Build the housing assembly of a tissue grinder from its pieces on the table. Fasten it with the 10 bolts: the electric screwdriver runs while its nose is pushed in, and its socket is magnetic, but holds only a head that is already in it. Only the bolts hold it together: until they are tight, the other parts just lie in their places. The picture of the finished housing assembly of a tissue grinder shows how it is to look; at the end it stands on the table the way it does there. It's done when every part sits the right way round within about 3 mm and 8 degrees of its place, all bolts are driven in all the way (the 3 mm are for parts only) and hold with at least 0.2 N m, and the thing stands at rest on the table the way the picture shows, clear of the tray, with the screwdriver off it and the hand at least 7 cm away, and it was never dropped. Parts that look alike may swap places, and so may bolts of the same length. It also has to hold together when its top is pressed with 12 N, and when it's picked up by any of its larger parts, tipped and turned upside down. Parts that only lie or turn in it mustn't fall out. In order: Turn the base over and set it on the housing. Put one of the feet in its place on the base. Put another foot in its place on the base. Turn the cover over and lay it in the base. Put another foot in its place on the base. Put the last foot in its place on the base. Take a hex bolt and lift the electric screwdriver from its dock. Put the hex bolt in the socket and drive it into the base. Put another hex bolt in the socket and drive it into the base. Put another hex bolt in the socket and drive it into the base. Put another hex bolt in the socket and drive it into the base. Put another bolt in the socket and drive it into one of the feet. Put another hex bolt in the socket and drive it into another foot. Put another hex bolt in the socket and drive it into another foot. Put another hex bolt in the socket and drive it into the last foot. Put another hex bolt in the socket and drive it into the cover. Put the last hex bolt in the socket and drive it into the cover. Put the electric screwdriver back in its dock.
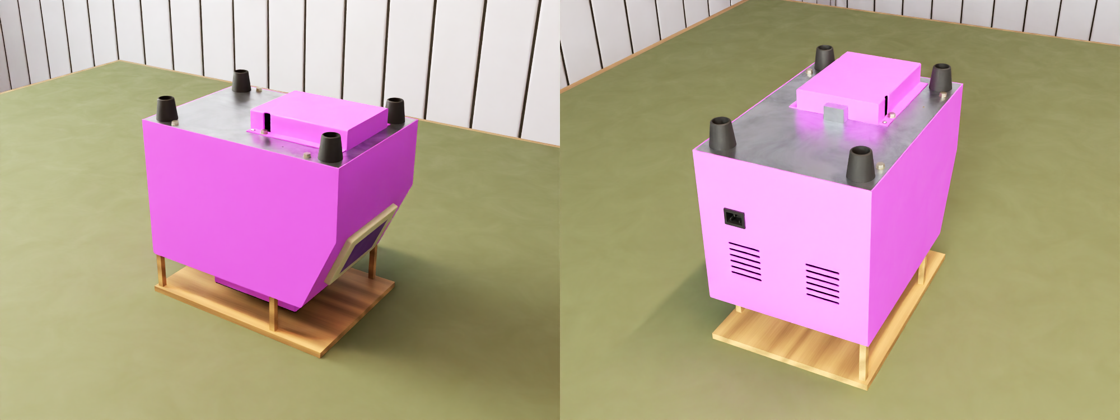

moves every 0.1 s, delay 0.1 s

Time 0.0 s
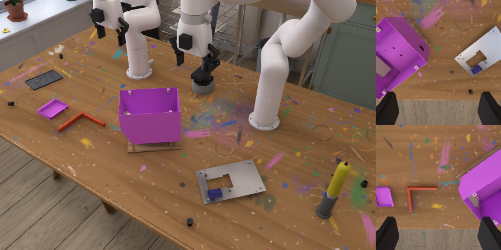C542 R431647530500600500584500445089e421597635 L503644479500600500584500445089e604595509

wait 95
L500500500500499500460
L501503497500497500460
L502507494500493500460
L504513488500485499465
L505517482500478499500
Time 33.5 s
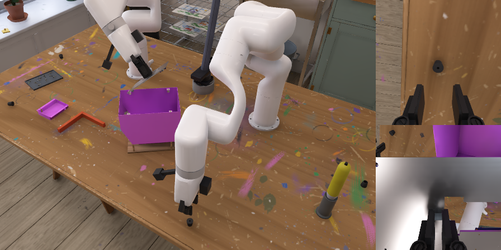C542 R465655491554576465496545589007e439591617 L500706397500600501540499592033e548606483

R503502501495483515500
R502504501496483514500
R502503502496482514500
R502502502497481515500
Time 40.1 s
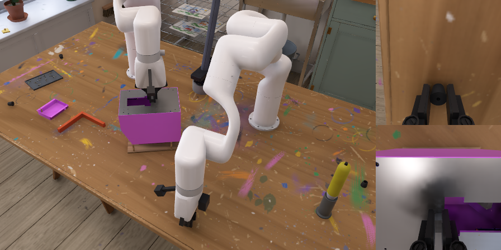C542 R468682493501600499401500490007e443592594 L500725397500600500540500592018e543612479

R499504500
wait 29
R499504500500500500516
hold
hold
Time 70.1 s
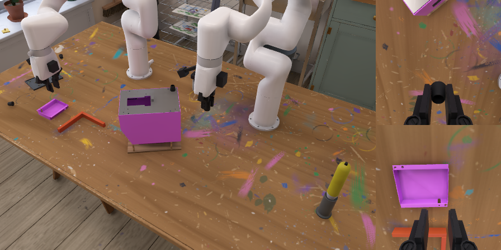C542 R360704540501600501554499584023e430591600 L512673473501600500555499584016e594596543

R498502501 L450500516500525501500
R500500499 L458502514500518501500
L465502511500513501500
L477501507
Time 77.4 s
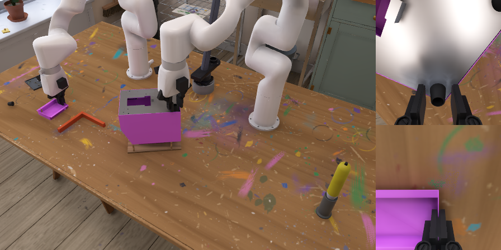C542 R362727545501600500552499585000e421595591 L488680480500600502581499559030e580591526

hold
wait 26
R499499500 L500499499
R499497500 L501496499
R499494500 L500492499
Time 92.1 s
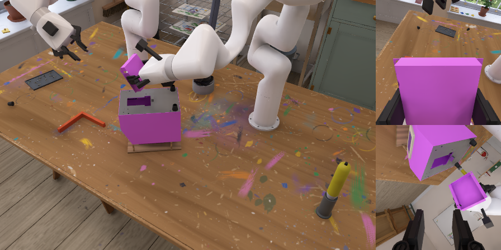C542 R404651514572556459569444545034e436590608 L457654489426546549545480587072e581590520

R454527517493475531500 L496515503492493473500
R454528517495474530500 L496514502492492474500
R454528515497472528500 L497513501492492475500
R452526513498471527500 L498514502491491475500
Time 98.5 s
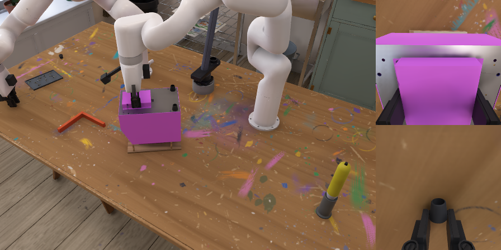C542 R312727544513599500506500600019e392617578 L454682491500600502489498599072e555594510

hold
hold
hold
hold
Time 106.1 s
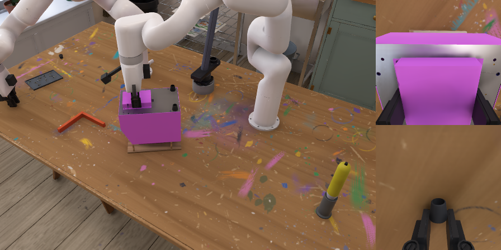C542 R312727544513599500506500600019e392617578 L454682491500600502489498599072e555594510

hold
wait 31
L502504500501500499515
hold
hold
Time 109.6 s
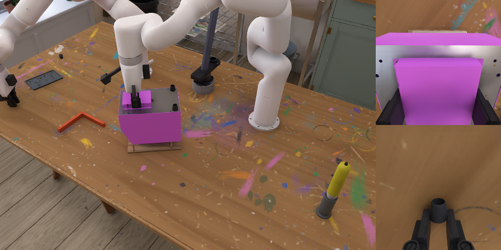C542 R312727544513599500506500600019e392617578 L454683491501600502489498599072e555594510

hold
hold
hold
hold
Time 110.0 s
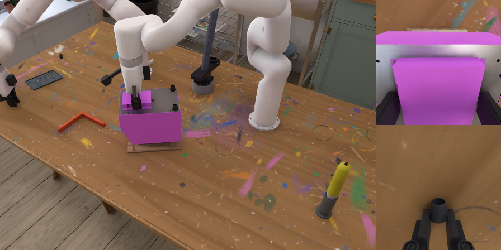C542 R312727544513599500506500600019e392617578 L454684491502600503489497599087e555594509

R500499500 L500498500
R501498500 L500495500
R501494500 L499491500
R502490500499499500500 L498487500
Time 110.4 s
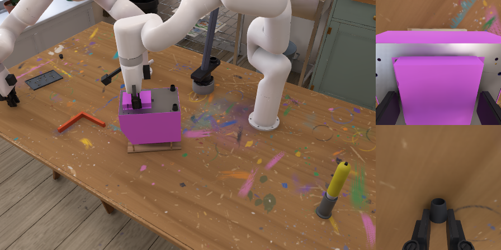C542 R312727544513599500506500600019e392617578 L454683491502600503489497599087e555594509

R504483499498496498500 L499483500500498500500
R508477497496493496500 L499479500500495500460
R516472492494488495500 L499475500500489500460
R524469489491483493500 L500474500500483499460
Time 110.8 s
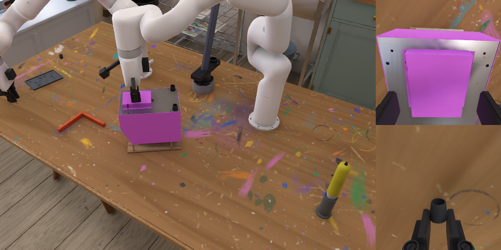C542 R314719543516599497499504600019e394614580 L454675491501600503484497599086e556594510

R534467486488478491500 L500472501499476499460
R538465487485476490500 L498472502499470499460
R542466486483475490500 L498472502499467499467
R545469485482475491500 L499470501499464499500
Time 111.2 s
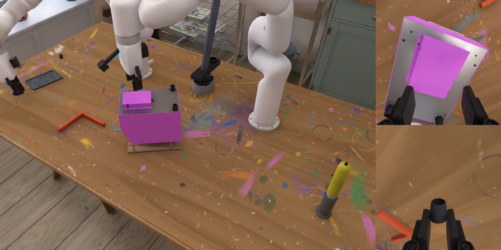C542 R328705537530594486470523593019e399607586 L453664492501600503450498586051e557593511

R548474483481475492500 L499469501499463499500
R549476483480476492500 L498470502499463499500
R549477483479477493500 L497473500499463499500
R549477481477477494500 L497474500499463500500
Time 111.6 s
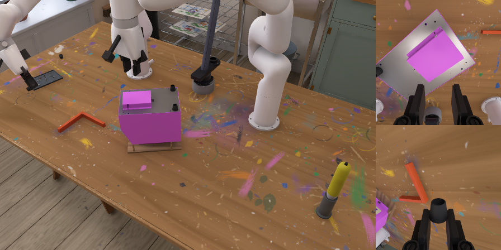C542 R348694530546585475445550567019e406601591 L453651492501600501413500549032e557593512

R550478481476478495500 L497473501499464500500
R550479483476480495500 L496474503499467500500
R550480483475481496500 L496479502499472499500
R551482481473481497500 L497483501500477500500
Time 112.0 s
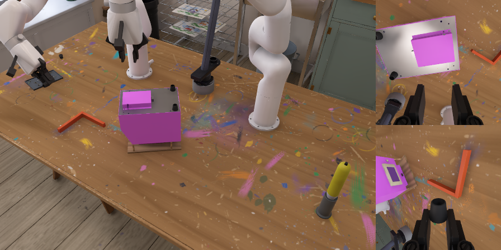C542 R370684522562570464433571523019e415596596 L451639493500600500400500497032e554594511

R552483481472483498500 L497487501500484500500
R549483483472485498500 L498492501500491500500
R549482484472486499500 L499497500500495499500
R551482483471486500500
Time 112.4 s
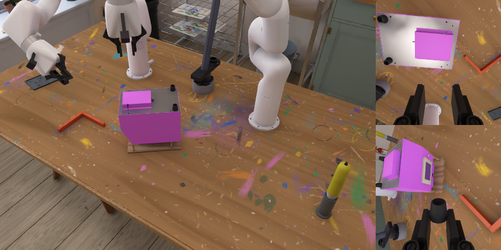C542 R392677515573552455435572477019e422593598 L450635493500600500402500480032e552595511

R549481483471489500500
R551481482470489500500
R550481482469491501500
R551480481468492502500
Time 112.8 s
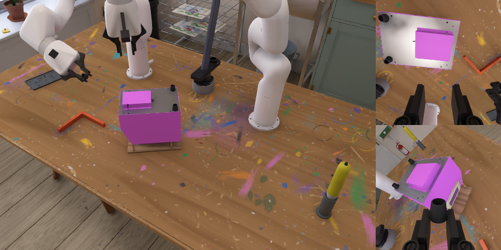C542 R410669508579534450440556444019e427592599 L450635493501600500402500479032e552595511

R547480482469495502500
R548479481469495502500
R545480483472497501500
R545481483475498501500
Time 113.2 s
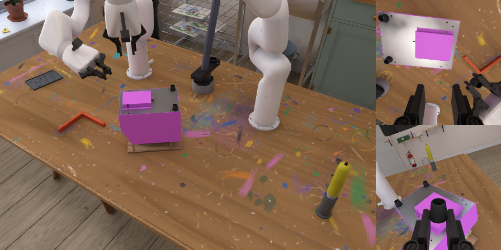C542 R430661501583514446444524421019e434591601 L450635493501600500402500480032e552595511

R540483485481500501500
R535484488486500501500
R524488492491501501500
R515493494
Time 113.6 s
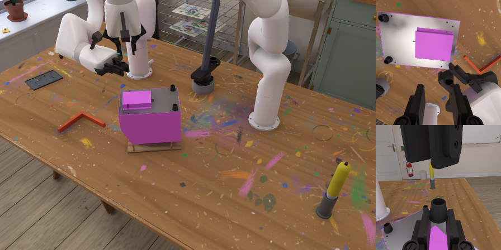C542 R446654495584501445445502417019e439590602 L450635493501600500402500480032e552595511

R507497497499500500500
R504498499
hold
R500500500
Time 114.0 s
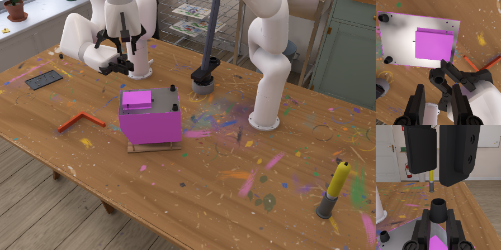C542 R449653494583500445445500417019e441590603 L450635493500600500402500480032e552595511

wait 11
L500501500
L499503500
L499507500
L500512499
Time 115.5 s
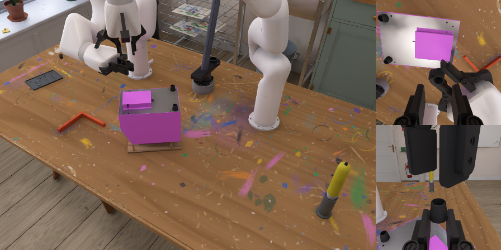C542 R449653494583500445445500417019e441590603 L450636493500600500402500480032e552595511

L500515499499500499500
L500514499
L500513500
L501510499
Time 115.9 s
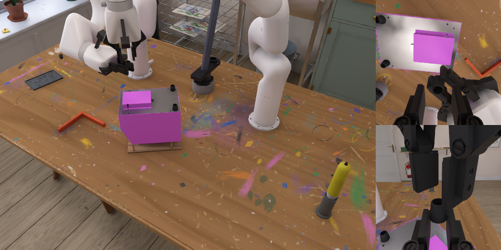C542 R449653494583500445445500417019e441590603 L450641493502600499402501480032e552595511

L500506499
L500504500
hold
hold
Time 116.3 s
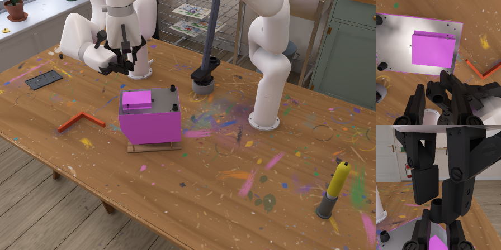C542 R449653494583500445445500417019e441590603 L450645493501600499402501480032e553595511

L500500500500500500468
hold
hold
hold
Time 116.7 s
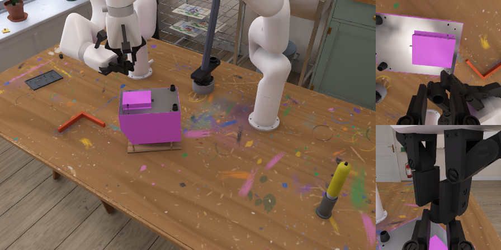C542 R449653494583500445445500417019e441590603 L450645493501600499402501480023e553595511

hold
hold
hold
hold
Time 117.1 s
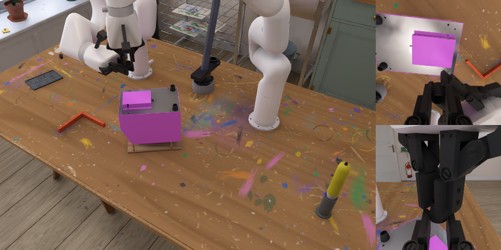C542 R449653494583500445445500417019e441590603 L450645493501600499402501480016e553595511

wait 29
R500500500500500500515
hold
hold
hold
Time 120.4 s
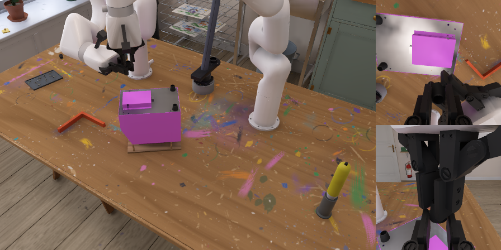C542 R449653494583500445445500417023e441590603 L450645493501600499402501480015e553595511

hold
hold
hold
L500499500
hold
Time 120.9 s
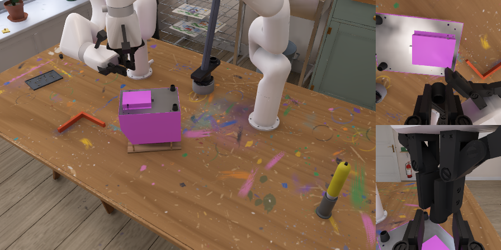C542 R449653494583500445445500417034e441590603 L450645493501600499402501480015e553595511

R499500500 L500496500
R498500501 L500494500
R494500503 L499493497500501500500
R490500506 L498496494
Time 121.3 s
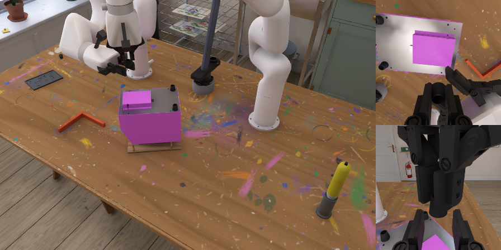C542 R448653494583500445445500417034e440590603 L450643493501600499402501480015e553595511

R484501512503500499500 L496504488501502500500
R480502517507500499500 L495512484501503501500
R474503523513501497500 L494528480501504501500
R472505528518501496500 L492540479501505501500
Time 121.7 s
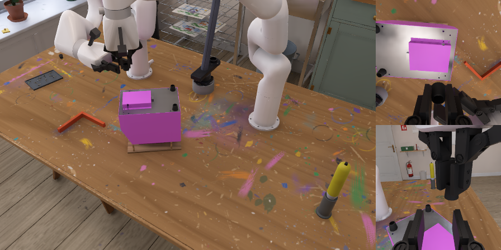C542 R441653500583503445444506417034e441590604 L448646487501600500401501483015e551596509

R468508535525503495500 L492548479501505501500
R468509539530503495500 L493548481500503501500
R466510541533505494500 L494542486500502501500
R467511539534506494500 L495534490
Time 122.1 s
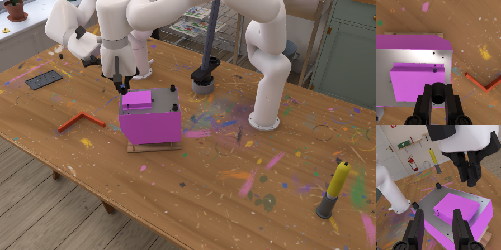C542 R428656514581517444442540428034e445590608 L445665479501600501401501489015e549597506

R466513540534508494500 L497522492
R467514542534509494500 L498514496
R468515541533510494500 L498505498
R468514540533512495500e503500496 L500503499
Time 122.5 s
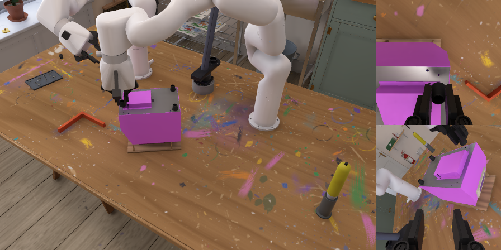C542 R415662531577536447441572463034e448591610 L444673477500600501401500490015e547598505

R470515540532514496500
R470515541532515496500
R469516542531516496500
R467517543531518497500
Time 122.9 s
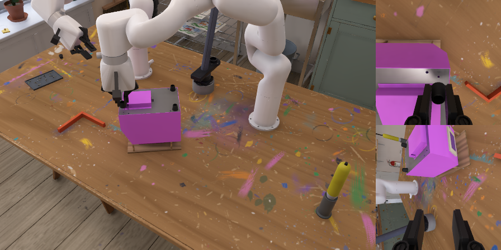C542 R402668548570554452444582510034e449591610 L444674476500600501401500490015e546598505

R467516544530520498500
R468516544529521498500
R469515544528522498500
R469516545528523499500
